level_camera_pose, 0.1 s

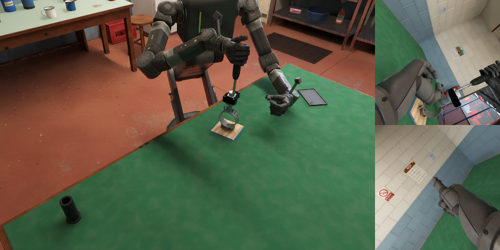R 250 430 938, 95 -4 -30, -30 -9 -95, 0, tips 66 95 80, 22 38 67, 5 35 63, -11 34 63, -29 46 73. L 346 683 979, -92 -32 -21, -23 3 97, 4, tips 18 -33 107, 18 -61 108, 6 -44 74, -10 -40 66, -21 -39 60. Base. Camera 835, 0 64 77, 100 0 0
R562607484595496470470491405000t500500500i500500500m500500500r500500500l500500500 L586671495408468479477503597004t500500500i500500500m500500500r500500500l500500500 B500500500

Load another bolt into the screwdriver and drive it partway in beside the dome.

R562608484595496470470491405000t498501500i500502497m500503496r499503497l500500499 L591670498406475476475501597004
